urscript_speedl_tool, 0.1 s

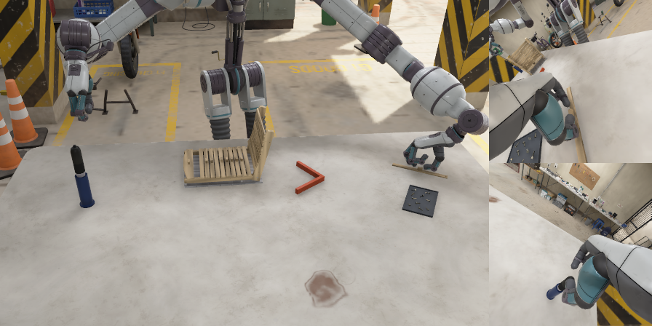R -481 668 1289, 2 100 -4, 3 -4 -100, 14, tips 24 34 133, 26 83 135, 8 54 93. L 639 953 1437, -10 99 -8, 93 7 -36, 10, tips 24 -37 132, 26 -80 134, 9 -54 89. Base. Camera 966, 0 54 84, 100 0 0

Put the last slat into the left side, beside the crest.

speedl(in_tool([0.000, 0.000, 0.000, 0.00, 0.00, 0.00]), a=5) # right
rq_move(224) # right
set_thumb([0.000, 0.000, 0.000]) # right
set_index([0.000, 0.000, 0.000]) # right
set_middle([0.000, 0.000, 0.000]) # right
speedl(in_tool([0.000, -0.007, 0.022, 0.00, 0.00, 0.00]), a=5) # left
rq_move(225) # left
set_thumb([0.000, 0.000, 0.000]) # left
set_index([0.000, 0.000, 0.000]) # left
set_middle([0.000, 0.000, 0.000]) # left
set_base([0.000, 0.000, 0.00])
